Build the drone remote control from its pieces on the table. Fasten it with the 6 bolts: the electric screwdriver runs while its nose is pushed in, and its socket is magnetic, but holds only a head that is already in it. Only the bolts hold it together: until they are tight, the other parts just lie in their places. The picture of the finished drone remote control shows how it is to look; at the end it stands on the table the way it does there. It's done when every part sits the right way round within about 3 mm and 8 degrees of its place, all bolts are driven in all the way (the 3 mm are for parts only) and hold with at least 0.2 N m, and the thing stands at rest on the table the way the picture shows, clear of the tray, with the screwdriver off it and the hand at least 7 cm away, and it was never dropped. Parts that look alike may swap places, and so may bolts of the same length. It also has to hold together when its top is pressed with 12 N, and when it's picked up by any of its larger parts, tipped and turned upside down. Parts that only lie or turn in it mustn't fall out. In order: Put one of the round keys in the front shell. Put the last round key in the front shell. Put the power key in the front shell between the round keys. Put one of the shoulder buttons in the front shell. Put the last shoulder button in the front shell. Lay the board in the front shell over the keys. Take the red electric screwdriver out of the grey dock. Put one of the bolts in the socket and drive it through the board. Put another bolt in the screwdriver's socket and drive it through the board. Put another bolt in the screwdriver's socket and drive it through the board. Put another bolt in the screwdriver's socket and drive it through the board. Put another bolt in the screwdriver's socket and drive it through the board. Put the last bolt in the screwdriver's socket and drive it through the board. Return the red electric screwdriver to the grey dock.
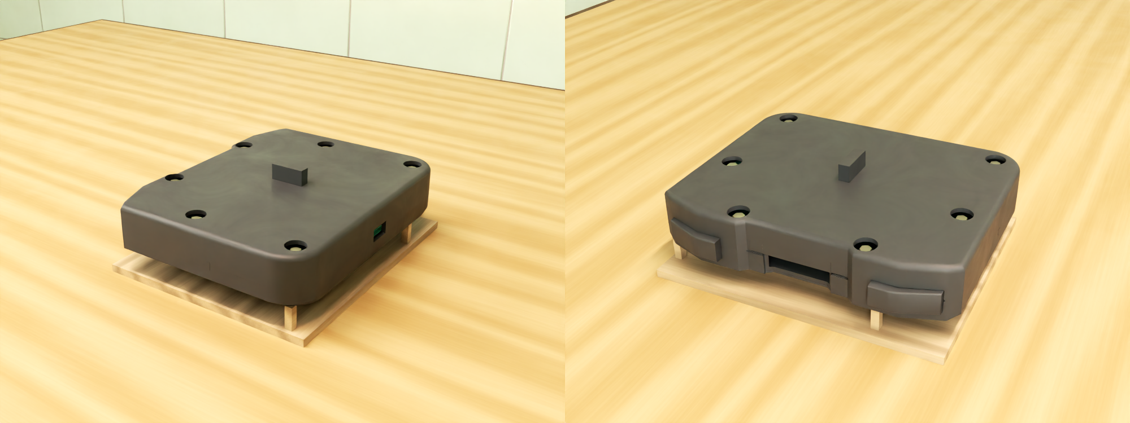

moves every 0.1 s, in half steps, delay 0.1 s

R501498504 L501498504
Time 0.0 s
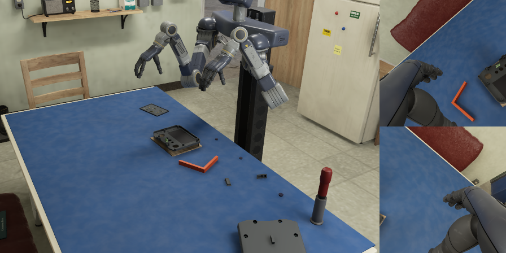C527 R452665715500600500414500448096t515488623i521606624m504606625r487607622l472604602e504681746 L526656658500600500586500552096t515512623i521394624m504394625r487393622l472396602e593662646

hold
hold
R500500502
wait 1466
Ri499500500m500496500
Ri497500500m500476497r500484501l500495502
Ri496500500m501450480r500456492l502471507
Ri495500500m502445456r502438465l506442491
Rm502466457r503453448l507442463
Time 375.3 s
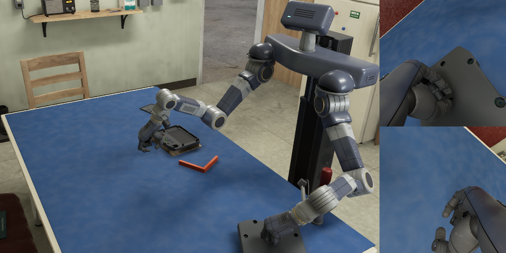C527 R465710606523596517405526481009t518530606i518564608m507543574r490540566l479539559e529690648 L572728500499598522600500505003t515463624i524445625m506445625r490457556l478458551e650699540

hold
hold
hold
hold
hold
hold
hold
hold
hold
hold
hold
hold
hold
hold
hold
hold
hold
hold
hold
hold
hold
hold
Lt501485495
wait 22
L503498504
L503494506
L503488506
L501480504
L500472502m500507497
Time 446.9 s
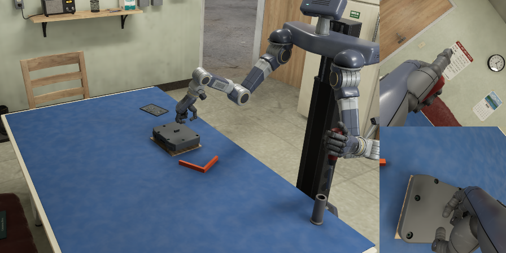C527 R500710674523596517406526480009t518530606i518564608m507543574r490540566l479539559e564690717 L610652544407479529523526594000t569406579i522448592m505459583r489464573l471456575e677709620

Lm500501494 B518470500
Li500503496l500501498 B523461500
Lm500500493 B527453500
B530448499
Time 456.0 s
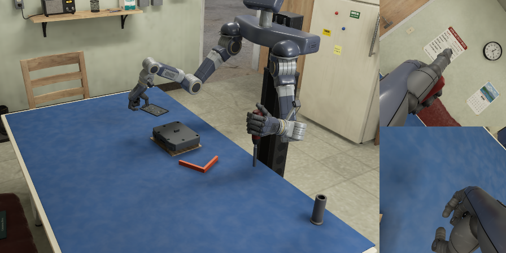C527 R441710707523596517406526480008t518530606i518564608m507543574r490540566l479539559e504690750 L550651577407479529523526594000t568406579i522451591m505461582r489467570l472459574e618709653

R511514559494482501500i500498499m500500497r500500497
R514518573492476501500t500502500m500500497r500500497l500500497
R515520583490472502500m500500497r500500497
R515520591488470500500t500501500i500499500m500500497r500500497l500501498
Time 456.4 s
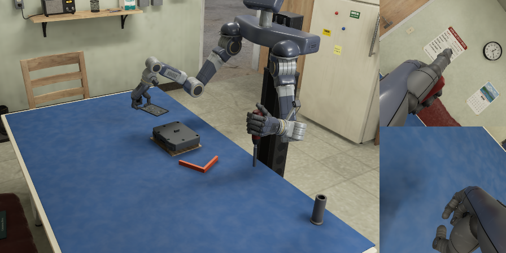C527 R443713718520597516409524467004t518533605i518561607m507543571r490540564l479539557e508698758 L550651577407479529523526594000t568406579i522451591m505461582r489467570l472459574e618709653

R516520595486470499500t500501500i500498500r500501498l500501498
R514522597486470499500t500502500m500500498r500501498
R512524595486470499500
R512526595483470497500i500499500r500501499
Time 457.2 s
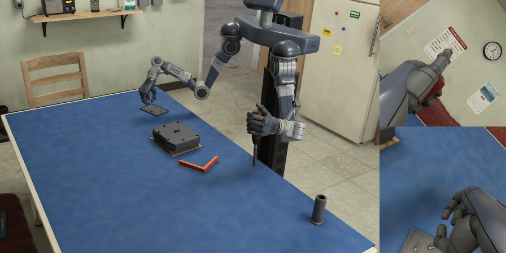C527 R448724758517598501434512426002t518535606i518560608m506543572r490541562l478539556e519710779 L550651577407479529523526594000t568406579i522451591m505461582r489467570l472459574e618709653

R508536576483476495500
R505536560485480497500r500500502
R504536542489486498500r500500502l500500502
R503536526494492499500m500501501
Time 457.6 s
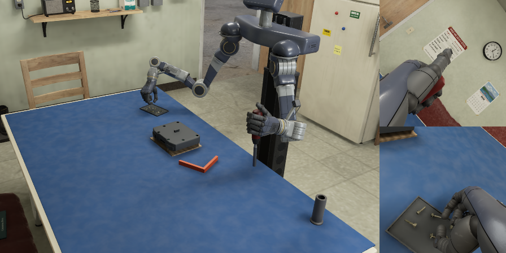C527 R450732774521597491449503414002t518534607i518560608m506543574r490541564l478539558e518709785 L550651578407479529523526594000t568406579i522451591m505461582r489467570l472459574e618709653

R502530512r500500502l501500502
R501520504500498500500
R500510500
R500502500500500500500
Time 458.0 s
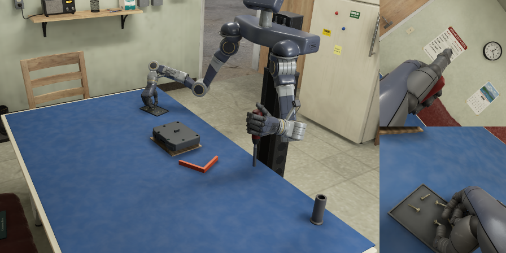C527 R450739777522597489453500412003t518534607i518560608m506544574r490541566l479539560e518709786 L550651577407479529523526594000t568406579i522451591m505461582r489467570l472459574e618709653

hold
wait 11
R502500502500502500500
R502502502500504500500
R502504502
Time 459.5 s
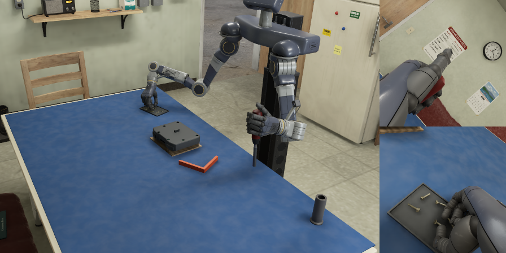C527 R450739777522597489452500412003t518534607i518560608m506544574r490541566l479539560e518709786 L550651577407479529523526594000t568406579i522451591m505461582r489467570l472459574e618709653

R502504500
R502506500
R502508502
R500508502
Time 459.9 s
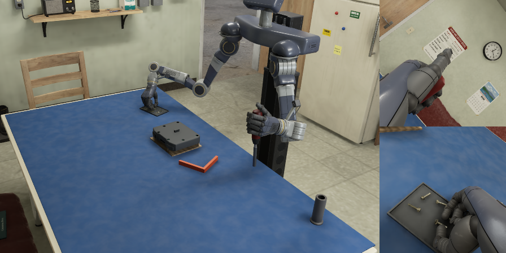C527 R451740777522597488451500413003t518534607i518560608m506544574r490541566l479539560e519710786 L550651577407479529523526594000t568406579i522451591m505461582r489467570l472459574e618709653

R500504502
R500502502
R502502502i500499500
R502502502t500505500i500495500
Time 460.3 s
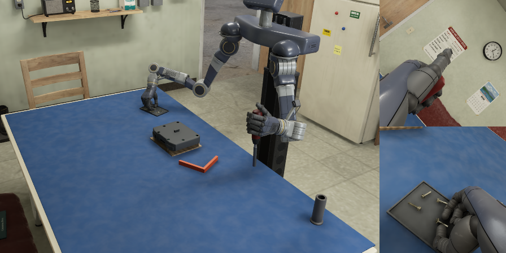C527 R450741777522597488451500413003t518534607i518560608m506544574r490541566l479539560e519710786 L550651577407479529523526594000t568406579i522451591m505461582r489467570l472459574e618709653

hold
Ri501495500
Ri501495500
hold
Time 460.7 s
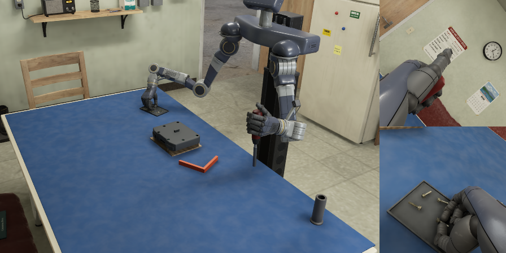C527 R451742777522597488451500413000t518538607i519556608m506544574r490541566l479539560e520710786 L550651577407479529523526594000t568406579i522451591m505461582r489467570l472459574e618709653

R500500502i500499500
R500502502t500503497i500496497m500500499r500500499l500500499
Rt501504497i501495497m500500498r500500498l500500498
R502502502m500500497r500500497
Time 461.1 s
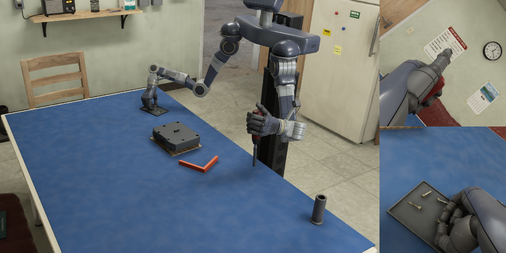C527 R450742777522597488451500413000t518539606i519553608m506544574r490541566l479539560e519710786 L550651577407479529523526594000t568406579i522451591m505461582r489467570l472459574e618709653

Ri501496498l500500498
R502502502t500503499
hold
hold
hold
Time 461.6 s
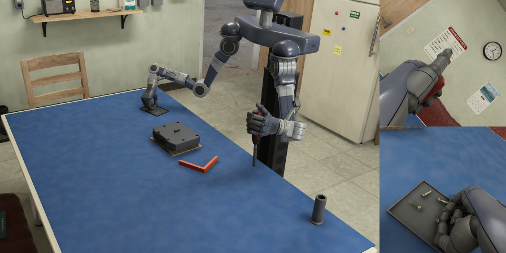C527 R450742777522597488451500413000t518539606i520552608m506544571r490540563l479539557e520710786 L550651577407479529523526594000t568406579i522451591m505461582r489467570l472459574e618709653

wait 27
R502498502
R502494502
R502490502t501503499
R502484500498500500500 L501496504
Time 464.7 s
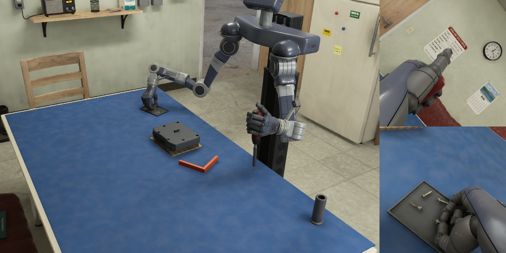C527 R451741777522597488451501413000t518539606i520552608m506544571r490540563l479539557e520710786 L550651577407479529523526594000t568406579i522451591m505461582r489467570l472459574e618709653

R503474493498502500500t501504499i501495497m500500499r500500499 L499494506
R509468482496504499500t501505498i501494496l500500499 L494492511500504500500
R518468464489508494500m500500499 L485488519502508500500
R525468447484512493500t501506497i501493495m500500499 L477484527502508500500m500500493
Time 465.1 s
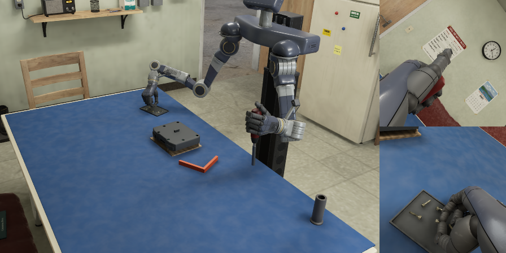C527 R452736773522596485449499414000t518539606i520552608m506544571r491540563l479539557e520710785 L549651579407478531525526593000t568406579i522451591m505461582r489467570l472459574e617709653

R526472434484514491500t501507497i501492495m500500499r499501499 L473482531502510502500
R528476430482514489500m500500499l500501499 L473482531502512502500
R528478432482512489500t501508496i499491494m500500499 L473482531504512501500
R528478434482512491500t501509495m500500499r500500499 L474482533504510501500
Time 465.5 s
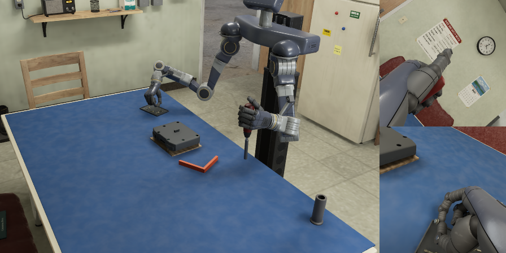C527 R458730758527592471440492420000t518539606i523551608m506544569r490541562l478540556e525713781 L543647585410477537532524592000t568406579i522451591m505462582r489467570l473459574e616709653

R530482431480512490500t502510495i499490493m500500499 L472482536502510502500
R530484431480510490500r500500499l501500499 L470482536502512502500
R528486432482510489500m500500499 L470482534502512502500
R528486432482510489500 L472480534502512502500
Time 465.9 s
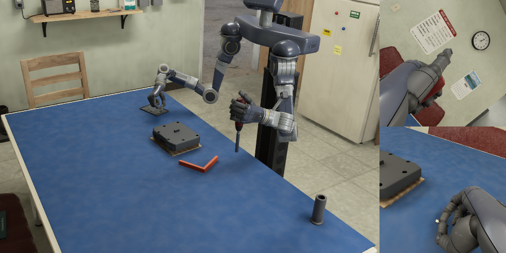C527 R464726742530585456433486427000t518539606i519552609m506544568r490541561l479540555e533716777 L536644593414473544539521589000t568406579i522451591m505462582r489467570l473459574e615709653

R532484431482510489500 L474480533504510501500e501496494
R534484433481508487500t502510495 L474480535504510501500
R532486433481506487500 L474480533502512502500
R532486433481508487500i502489492r500500499 L469480532502512502500
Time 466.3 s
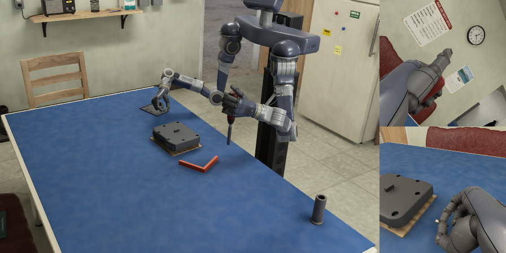C527 R471722726535575443427483433000t518539606i519552609m506544568r490541561l479540555e541718776 L531640600419470550546519587000t568406579i522451591m505462582r489467570l473459574e614709652

R530486433481508487500t502511494i502488491 L470482534502510502500
R530486431481506487500m500500499 L472480536504512501500
R528484430481504487500t502512493i502487490l500500499 L472478534504512499500
R525484428483504487500r500501499 L469478532502512500500
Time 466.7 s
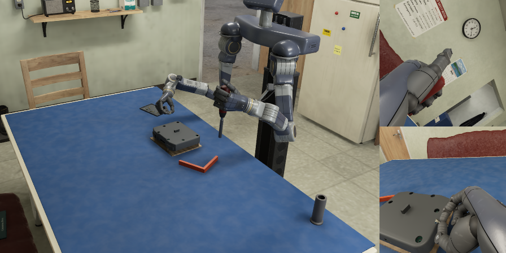C527 R477719710538563432423482439000t518540606i520552609m506544567r490541560l479540554e547719776 L524636607424468556554517583000t568406579i522451591m505462582r489467570l473459574e611708651

R525486428483504485500t502513492i502486489 L470482534502510502500
R528488430483506485500t503514492i503486489m500500499 L468482536504510501500r500499495
R530488429483504485500i503485488 L468480536504512501500
R530486429485504485500t503515491r500500499 L470480538502512502500e490492488
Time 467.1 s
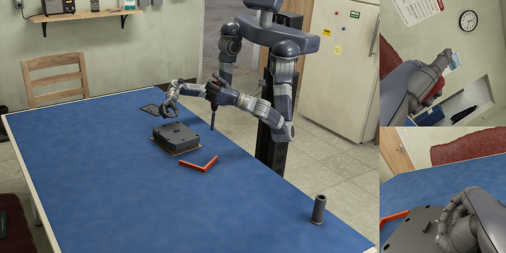C527 R483715693542549424419483444000t517540606i519552608m506544566r490542559l479540554e549719777 L517632614429465561560515578000t568406579i522451591m505462582r489467570l473459574e609707649

R528482430485502483500l500501499 L470480536502510502500
R526482432485502483500t503516490i504484487m500501499 L472480536502510502500
R524486430485502483500 L468482536504512501500
R524488430485502483500t503517489i504483486r500501499 L468482536504512501500
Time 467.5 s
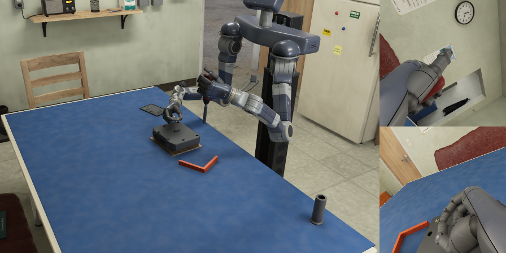C527 R488711677547534419416488447000t517540606i519552608m506544565r490542558l478541553e548719775 L511628622435462566567514573000t568406579i522451591m505462582r489467570l473459574e606705647

R524486430486502482500m500500499 L470482536502512502500
R526484430486502480500t504518488i505482485l500500499 L472480536502510502500e484490489
R523484427486500480500 L472480536504510501500
R522484423488500480500t504519487i505481484r500500499 L470482536504512501500
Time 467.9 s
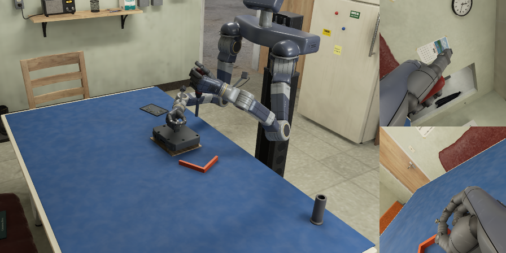C527 R494708660550518415415495448000t518540606i519552608m506545564r490543558l478541552e545718772 L504625629442459570573513568000t568406579i522451591m505462582r489467570l473459574e601703645

R524486424488500480500m500500499 L469480538504512501500
R524488432490500479500t504520486i505480483 L470480536502510502500
R519488448493500483500 L479484528502508502500
R512488467494500489500t504521486i505480482l500500499 L488488521e491492494
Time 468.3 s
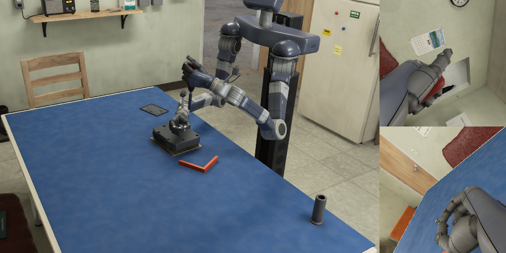C527 R498705644553504415415504448000t518540606i519552608m506545564r490542557l478541552e541716764 L498621636449456574578512562000t568406579i522451591m505462582r489467570l473459574e596701643

R506494487m500500499r499501499 L494494513500502500500
L501496506
hold
hold
hold
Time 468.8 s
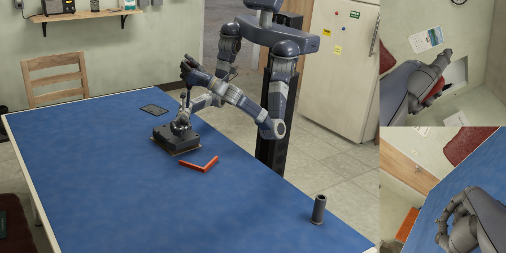C527 R499704641552500415415505448000t518540606i519552608m506545563r489543556l478541551e540715761 L497620638450455574579511560000t568406579i522451591m505462582r489467570l473459574e595700643

hold
hold
hold
hold
hold
hold
hold
hold
hold
hold
hold
hold
hold
hold
hold
hold
hold
hold
Ri505479481
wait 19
L503506507498506500500
L508520511496512503500
L513538514495520505500
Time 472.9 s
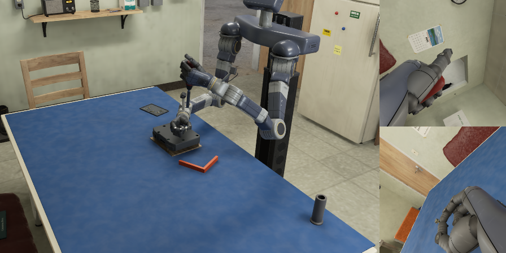C527 R499704641552500415415505448000t518540606i519552608m506545563r489543556l478541551e540715761 L497621638451455575580512559000t568406579i522451591m505462582r489467570l473459574e595701643

L516550519495526507500
L516556521494528509500
L514558520494528511500
L512552520494526509500
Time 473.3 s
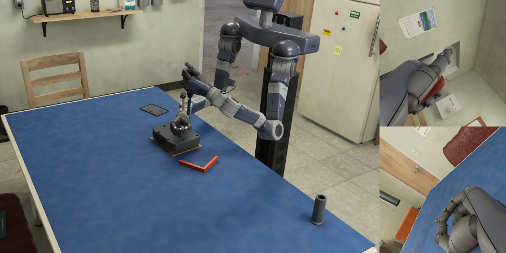C527 R499704641552500415415505448000t518540606i519552608m506545563r489543556l478541551e540715761 L501632642467455583588517544000t568406579i522451591m505462582r489467570l473459574e594704648

L510546521495522507500e494500501
L505536517497516505500
L502530512496508503500
L501518508
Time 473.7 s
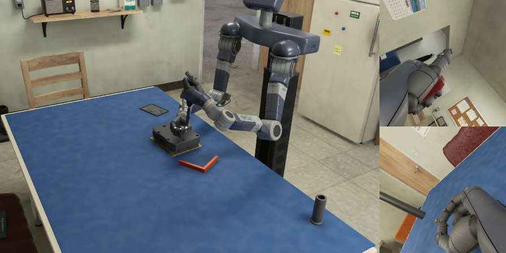C527 R499704641552500415415505448000t518540606i519552608m506545563r489543556l478541551e540715761 L503643645484455588593523529000t568406579i522451591m505462582r489467570l473459574e593705650

Rt504520487
R502496502
hold
L501498504
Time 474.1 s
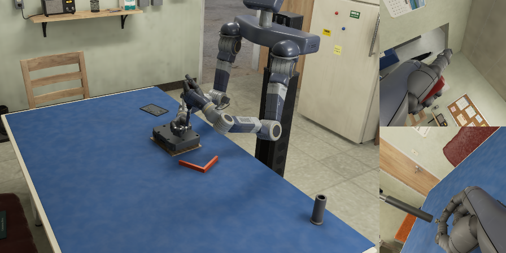C527 R499704641552500415415505448000t518540606i519552608m506545563r489543556l478541551e540715761 L503645646485456589593524528000t568406579i522451591m505462582r489467570l473459574e593706651

hold
hold
hold
hold
hold
hold
hold
hold
hold
hold
hold
hold
hold
hold
hold
hold
hold
Ri505479480
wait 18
L501498504
L499500504
L499500506
L499500506
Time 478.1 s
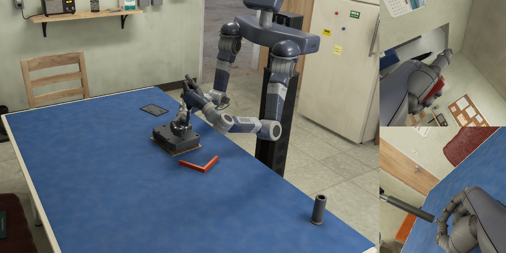C527 R499703641552500415415505448000t518540606i519552608m506545563r489543556l478541551e540715761 L503646646485456589593524528000t568406579i522451591m505462582r489467570l473459574e592706651

L501502506
L501502506
L501500506
L501498506r500499495
